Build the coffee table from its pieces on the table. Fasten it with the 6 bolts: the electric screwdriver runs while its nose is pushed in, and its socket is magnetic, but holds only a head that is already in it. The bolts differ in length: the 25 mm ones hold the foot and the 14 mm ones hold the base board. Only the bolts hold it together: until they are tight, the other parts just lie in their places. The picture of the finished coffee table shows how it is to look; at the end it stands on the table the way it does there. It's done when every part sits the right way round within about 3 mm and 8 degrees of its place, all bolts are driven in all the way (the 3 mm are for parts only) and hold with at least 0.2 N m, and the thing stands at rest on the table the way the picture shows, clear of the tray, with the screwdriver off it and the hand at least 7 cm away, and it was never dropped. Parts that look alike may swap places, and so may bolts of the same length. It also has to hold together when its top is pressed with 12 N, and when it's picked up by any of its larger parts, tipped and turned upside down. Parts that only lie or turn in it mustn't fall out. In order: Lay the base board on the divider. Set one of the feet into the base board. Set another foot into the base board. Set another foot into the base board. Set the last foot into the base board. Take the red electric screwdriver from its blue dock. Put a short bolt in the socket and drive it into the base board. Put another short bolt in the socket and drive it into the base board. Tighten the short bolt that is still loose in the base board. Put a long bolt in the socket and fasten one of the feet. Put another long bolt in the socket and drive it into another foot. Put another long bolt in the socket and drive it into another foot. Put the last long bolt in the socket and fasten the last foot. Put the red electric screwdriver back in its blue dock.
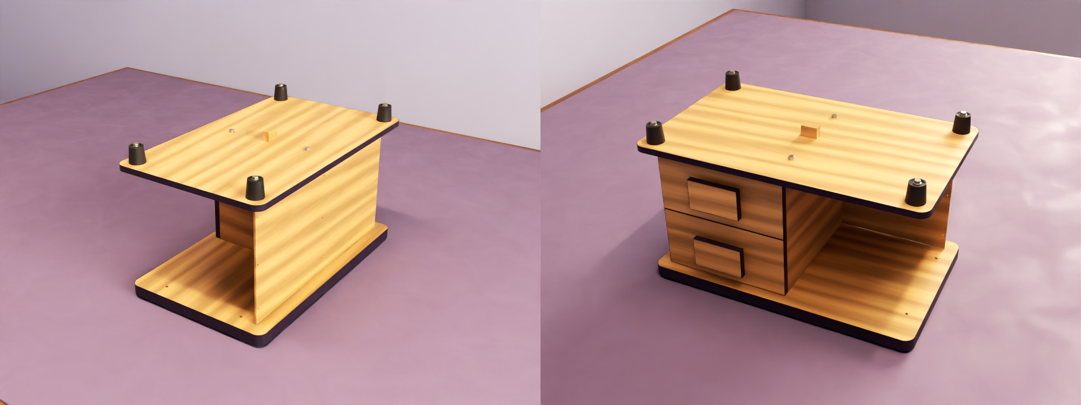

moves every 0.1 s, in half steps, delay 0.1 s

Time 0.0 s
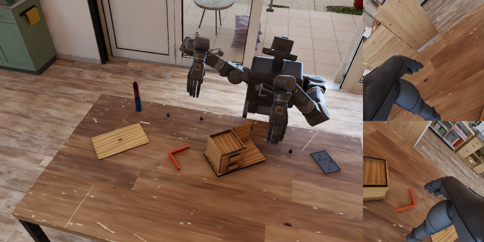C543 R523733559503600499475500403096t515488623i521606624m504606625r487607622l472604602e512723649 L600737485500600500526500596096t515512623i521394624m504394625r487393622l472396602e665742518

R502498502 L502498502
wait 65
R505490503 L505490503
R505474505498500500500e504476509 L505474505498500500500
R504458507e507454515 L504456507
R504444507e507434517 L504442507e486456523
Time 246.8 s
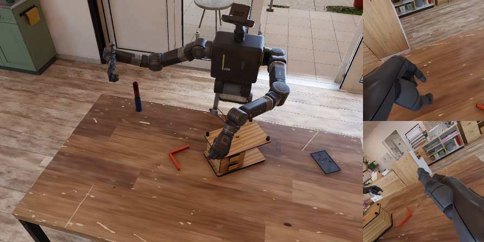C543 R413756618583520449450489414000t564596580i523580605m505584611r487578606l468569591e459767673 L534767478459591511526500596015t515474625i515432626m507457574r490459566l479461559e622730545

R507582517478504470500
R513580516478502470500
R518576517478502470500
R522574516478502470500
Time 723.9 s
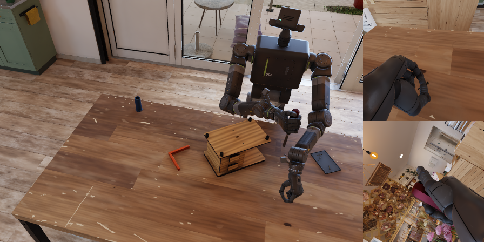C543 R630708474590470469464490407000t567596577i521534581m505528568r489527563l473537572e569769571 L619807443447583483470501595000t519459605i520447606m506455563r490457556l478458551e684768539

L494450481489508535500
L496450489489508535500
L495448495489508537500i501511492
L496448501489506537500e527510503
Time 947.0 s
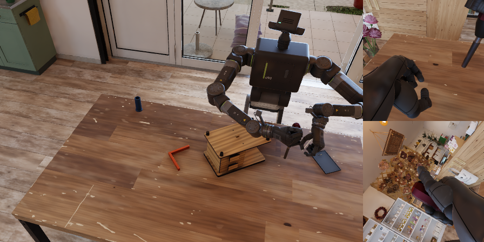C543 R633722475595470510507489401000t566597577i521533581m505528567r489526561l473536571e546742562 L644770485444582485474500597005t517467607i518438608m506456574r490460566l478461559e739747539

hold
hold
hold
hold
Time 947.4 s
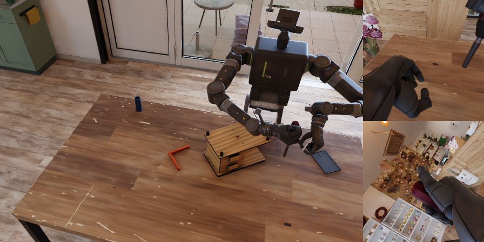C543 R633723475595470510507489401000t566597577i521533581m505528567r489526561l473536571e547742561 L644770485444582485474500597005t517467607i518438608m506456574r490460566l478461559e739748539

hold
hold
hold
hold
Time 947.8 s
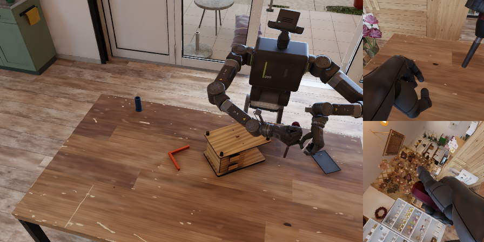C543 R633722475595470510507489401000t566597577i521533581m505528567r489526561l473536571e546742561 L644770485444582485474500597005t517467607i518438608m506456574r490460566l478461559e739748539

hold
hold
hold
Li499500501
Lt500504505i498495507
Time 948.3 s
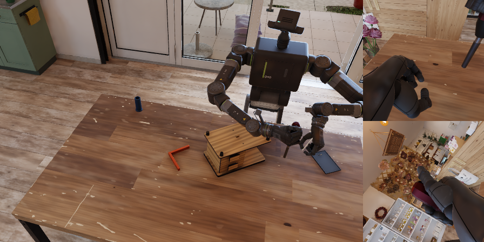C543 R633723475595470510507489401000t566597577i521533581m505528567r489526561l473536571e546742561 L644770485444582485474500597005t517467607i518437609m506456574r490460566l478461559e739748539

Lt501517515i497481516
Lt500531517i497466515
Lt500535511i499465507
Lt499527502i501480500
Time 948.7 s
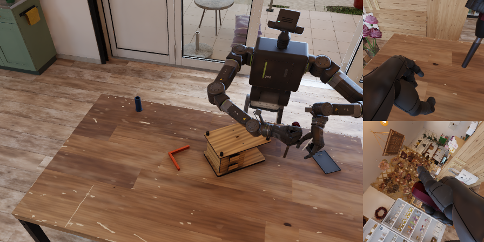C543 R633723475595470510507489401000t566597577i521533581m505528567r489526561l473536571e546742561 L644770485444582485474500597052t518497625i514403626m506456574r490460566l478461559e739748539

Lt498514499i501491498
Lt497507498
Lt498503499
hold
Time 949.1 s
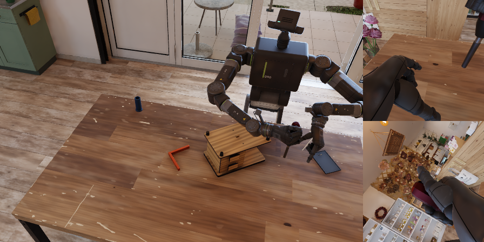C543 R633723475595470510507489401000t566597577i521533581m505528567r489526561l473536571e546742561 L644770485444582485474500597071t515512623i515394624m506456574r490460566l478461559e739748539

Lt500501500
hold
hold
hold
hold
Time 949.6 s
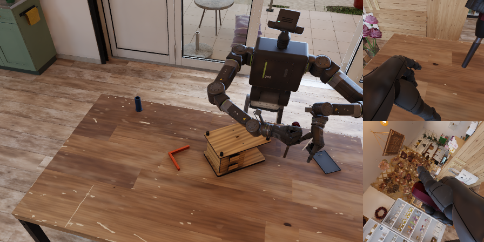C543 R633723475595470510507489401000t566597577i521533581m505528567r489526561l473536571e546742561 L644770485444582485474500597072t515512623i515395624m506456574r490460566l478461559e739748539

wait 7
L500500500500500498500t500495502i500511502
L504506491502502491500t500490502i500517502
L509514482505508483500t500489501i500516501
L515524473506514476500t500488500i500512500
L521532471505520473500t500490500i500511500
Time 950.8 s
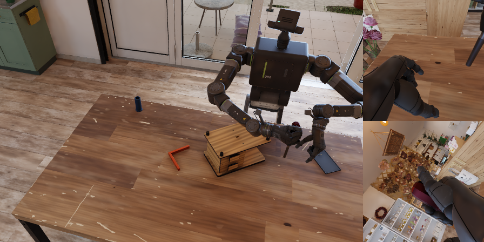C543 R633723475595470510507489401000t566597577i521533581m505528567r489526561l473536571e546742561 L647774481453588490479500598050t515500625i515413625m506456574r490460566l478461559e738747537

L522530477503524473500t500489500i500512500
L522530486502528477500t500489500i500512500
L523528493500532480500t500490500i500512500
L522524500500534482500t500490500i500512500
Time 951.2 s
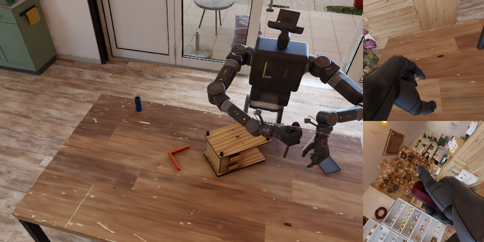C543 R633723475595470510507489401000t566597577i521533581m505528567r489526561l473536571e546742561 L653782478469595501503500600027t515486625i515430626m506456574r490460566l478461559e738745538

L521520504499536484500t500491500i500512500
L520518508498536488500t500490500
L518518511498536488500t500489500i500506500
L517518513496536491500t500488500i500504500
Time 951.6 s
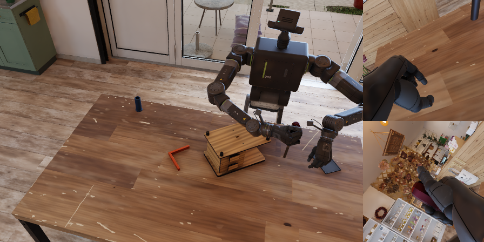C543 R633723475595470510507489401000t566597577i521533581m505528567r489526561l473536571e546742561 L657786479478597506525500597012t515475625i516440626m506456574r490460566l478461559e742744540

L517518513496538491500t500495499i500503499
L515518515496538493500t501491497i502511496m500500499r500499499l501500499e516492511
L516516517496536493500t502482493i504520492m500500497r500500497l501500497
L516514519496536493500t503475490i505524488r500500497
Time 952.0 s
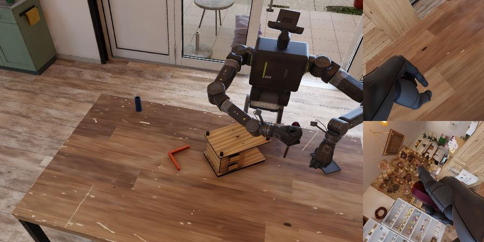C543 R633723475595470510507489401000t566597577i521533581m505528567r489526561l473536571e546742561 L662791482487599508553500585000t516462622i519452622m506456572r490460564l479460557e745743542

L516512521495538495500t502481492i503517491m500500497r500500497l501500497
L514512522495538497500m500500497r500500497l500500498
L514512522497538496500m500500497r500500497l500500498
L514512522497538495500i503515492m500500497r500500497l500500498
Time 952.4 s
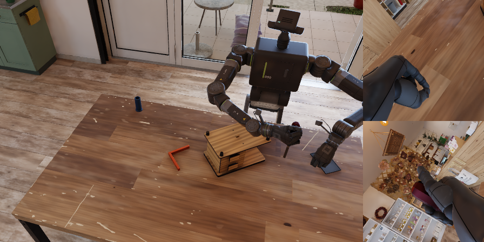C543 R633723475595470510507489401000t566597577i521533581m505528567r489526561l473536571e546742561 L665794485491599508572500570000t515461622i518452622m506456569r490460561l479460555e748743545

L514510522495540497500t503485494i503513493m500500497r500499497l500499498
L514510522495540497500t502487495i502512494m500500497l500499498
L517510523495538497500t502488496i502510495m500500497r500499498l500499498
L516510527498538498500t502490497i501509496m500500497r500499498l500499498
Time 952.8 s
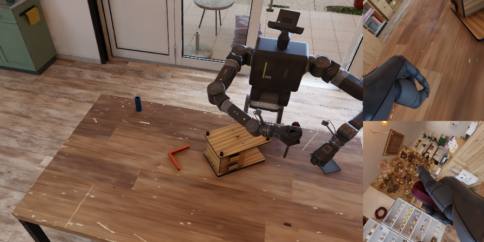C543 R633723475595470510507489401000t566597577i521533581m505528567r489526561l473536571e546742561 L669797489496600507588500547000t515460622i520452622m506456565r490459558l478459552e750744547

L516508527498538498500t500504503i497490503m500500509r500501508l500502507
L516508527498538498500r500501509l501502508
L515510526496538499500i499492503
L516510527496538499500i499497501r500500502
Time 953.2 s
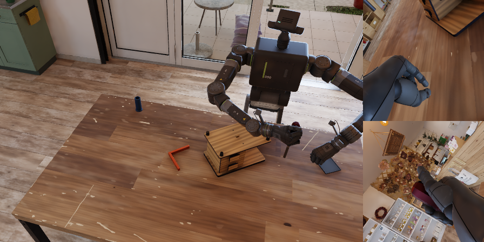C543 R633723475595470510507489401000t566597577i521533581m505528567r489526561l473536571e546742561 L673799494499600505598500521000t515464624i517443625m506456574r490460565l479461559e751745548

L516510527498538500500m500500501r500500501e500498500
L515508526498538500500
L517508525498538500500
L516508529498538498500
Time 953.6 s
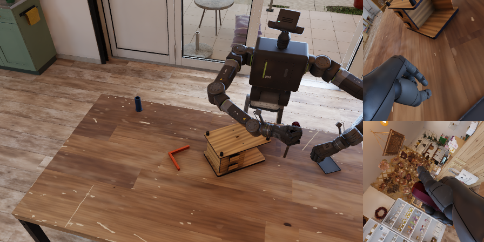C543 R633723475595470510507489401000t566597577i521533581m505528567r489526561l473536571e546742561 L677802499500600504600501493000t515465625i516442626m506456574r490460566l479461560e751745549

L516508529498538498500
L514508528498538500500
L514508528500538500500
L512508528500538500500
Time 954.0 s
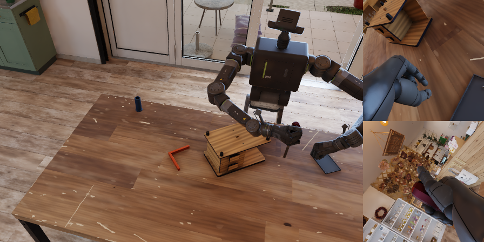C543 R633723475595470510507489401000t566597577i521533581m505528567r489526561l473536571e546742561 L681804505501600502593500462000t515465625i516442626m506456574r490460566l479461560e751746549

L512508528498538500500
L514508528498538500500
L514508528500538500500
L514508528500538500500
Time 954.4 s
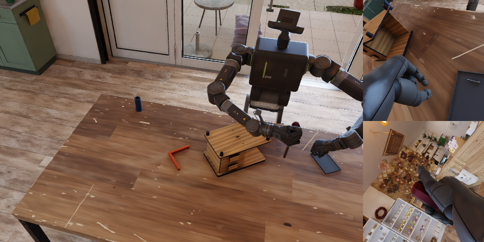C543 R633723475595470510507489401000t566597577i521533581m505528567r489526561l473536571e546742561 L683806510500600501581501441000t515465625i516442626m506456574r490460566l479461560e750747548

L514506528500540500500
L514506530500538500500
L513508532500538500500e495498495
L514508532500538498500
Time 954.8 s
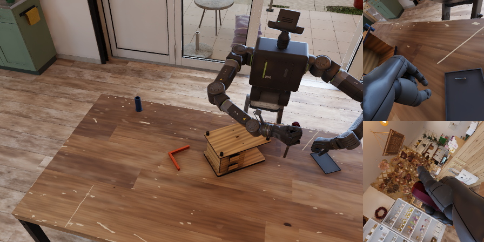C543 R633722475595470510507489401000t566597577i521533581m505528567r489526561l473536571e546742561 L687808516500600501558501419000t515465625i516442626m506456574r490460566l479461560e749748548

L514506530500538500500
L514506530500538500500
L514506530500538500500
L511506526500534500500
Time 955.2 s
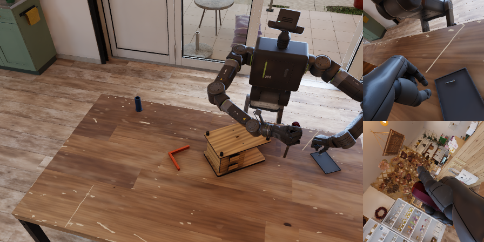C543 R633723475595470510507489401000t566597577i521533581m505528567r489526561l473536571e547742561 L690810521500600501537500407000t515465625i516442626m506456574r490460566l479461560e749748548

L509504523500528500500
L505502517500520500500
hold
hold
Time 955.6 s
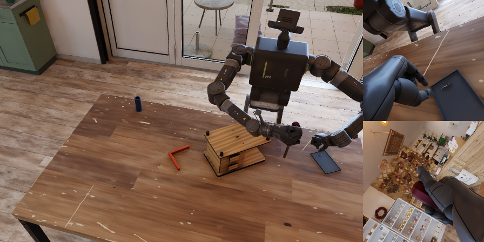C543 R633723475595470510507489401000t566597577i521533581m505528567r489526561l473536571e547742561 L691811524500600501523501403000t515465625i516442626m506456574r490460566l479461560e749749548

hold
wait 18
L501500504
L509508504500504498500
L518518507500506498500
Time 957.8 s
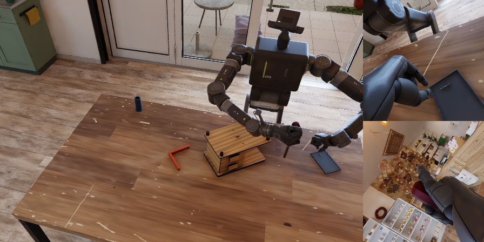C543 R633723475595470510507489401000t566597577i521533581m505528567r489526561l473536571e547742561 L692812524500600501522501402000t515465625i516442626m506456574r490460566l479461560e749749548

L526530509500510500500
L529536511498512500500
L525536511498510500500
L516530509500506500500
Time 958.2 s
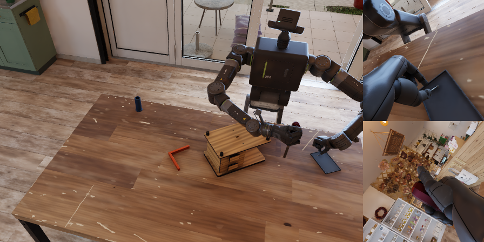C543 R633723475595470510507489401000t566597577i521533581m505528567r489526561l473536571e547742561 L697819525500600500515500401000t515465625i516442626m506456574r490460566l479461560e750750550

L507524505
L500516502
hold
L498500502
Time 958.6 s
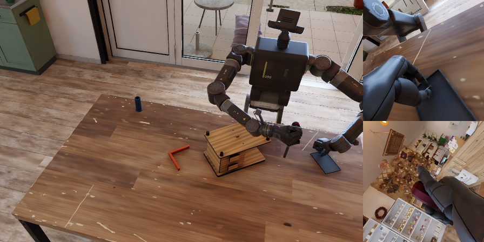C543 R633723475595470510507489401000t566597577i521533581m505528567r489526561l473536571e547742561 L698823526500600501514501401000t515465625i516442626m506456574r490460566l479461560e750752550

Lt500498500i500501500
Lt500494500i500505500
hold
Lt500494500i501506500
Lt501495499i501505499
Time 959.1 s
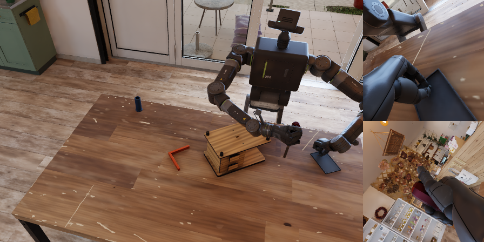C543 R633723475595470510507489401000t566597577i521533581m505528567r489526561l473536571e547742561 L698823526500600501514501401000t515460625i516446626m506456574r490460566l479461560e750752550

L498498500t501491497i502509497m500500497r500499498l500500498
L499500496t501487495i502514495r500500497l500500497
L501500494i502513495m500500497r500500497
L503500493t501491497i501509497m500500497r500500497l501500497
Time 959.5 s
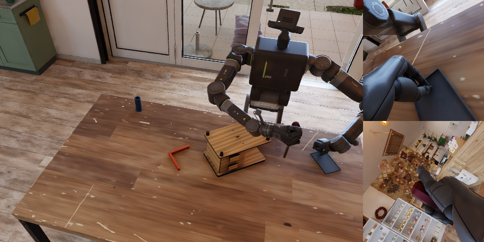C543 R633723475595470510507489401000t566597577i521533581m505528567r489526561l473536571e547742561 L698824525500600501514501401000t514456624i517449625m506456571r490460564l479461557e750752550

L503500493t502490496i502510496m500500497r500500497
L501500494i502511496m500500497r500500497l500500498
L501500494m500500497r500500497l500500498
L503500493m500500497l500500498
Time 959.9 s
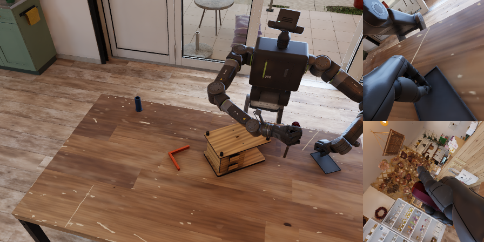C543 R633723475595470510507489401000t566597577i521533581m505528567r489526561l473536571e547742561 L699824523500600501514501401000t514456624i517449625m506456568r490460560l479461555e749752549

L503500493m500500497r500499497l500499498
L501500496m500500497
L500500498l500499499
Lm500499498
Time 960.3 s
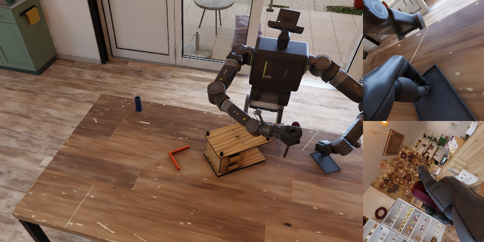C543 R633723475595470510507489401000t566597577i521533581m505528567r489526561l473536571e547742561 L699824522500600501514501401000t514456624i517450625m506456564r491459557l479460552e748752549

Lt502492498i501508497m500499500r499499500
Lt501500499i500501499m500501505r499500503l500501503
Lt501506500i499494500m500502508r500501508
Lt501507500i499493500m500500506r500501507l500501507
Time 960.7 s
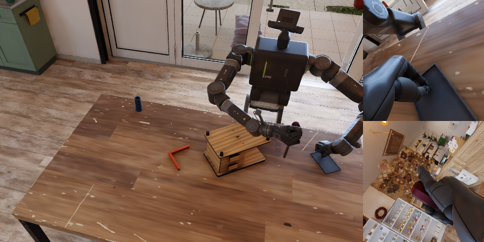C543 R633723475595470510507489401000t566597577i521533581m505528567r489526561l473536571e547742561 L699824522500600501514501401000t514457624i517449625m506456566r490459559l479460554e748752549

Lt501507501m500500503
Li499495501m500500502r500500502
L498492502m500500503
L499484504t500503501i499497501
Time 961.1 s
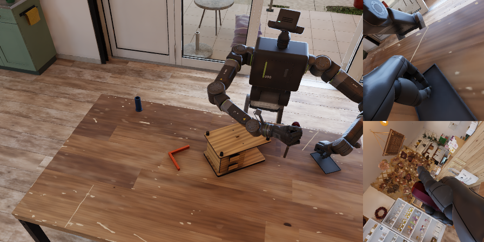C543 R633723475595470510507489401000t566597577i521533581m505528567r489526561l473536571e546742561 L699824522500600501514501401000t515464624i516442626m506457572r490460566l479461560e748752549

L495474503499502496500t500501500i500499500m500500502e498488492
L488470502500506492500
L476476503503512485500t500499500i500501500
L466490503504518477500t500499500
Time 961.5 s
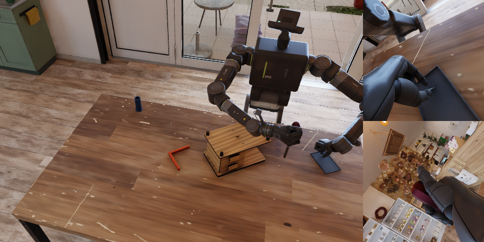C543 R633723475595470510507489401000t566597577i521533581m505528567r489526561l473536571e546742561 L697819522506600501510501400001t515465624i516442626m506457574r490460566l479461560e746751546

L458500502501522473500
L458502504499522474500e440510457
L466502505500516478500
L476500505499512484500e462494471
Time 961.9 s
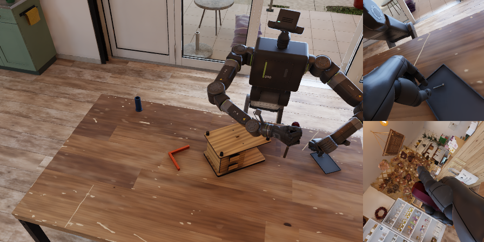C543 R633723475595470510507489401000t566597577i521533581m505528567r489526561l473536571e546742561 L691819522522597499496500400000t515464625i516442626m506457574r490460566l479461560e735753538

L487498505498508490500
hold
L498498502500500500500
hold
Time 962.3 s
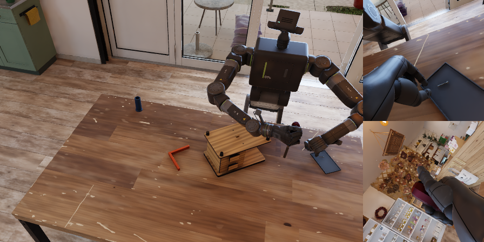C543 R633723475595470510507489401000t566597577i521533581m505528567r489526561l473536571e546742561 L689819522528596498492500400000t515464625i516442626m506457574r490460566l479461560e732752536

hold
hold
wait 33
Lt500505501i500493501
Lt499519503i498477503
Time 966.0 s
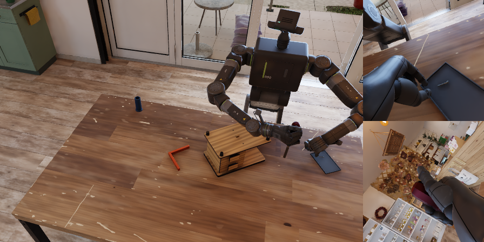C543 R633723475595470510507489401000t566597577i521533581m505528567r489526561l473536571e546742561 L689819522528596498492500400004t515467625i516438627m506457574r490460566l479461560e732752536

Lt500536501i499462500
Lt500540497i500462496
Lt501530496i501475495
hold
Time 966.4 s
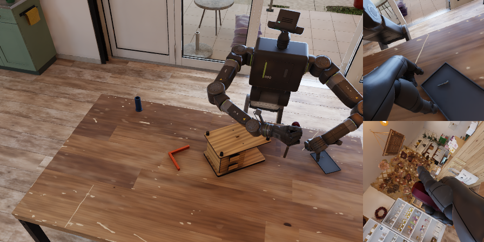C543 R633723475595470510507489401000t566597577i521533581m505528567r489526561l473536571e546742561 L689819522528596498492500400062t515506624i515401626m506457574r490460566l479461560e732752536

hold
hold
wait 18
Lt500497501
L500498502t500489502i500506502
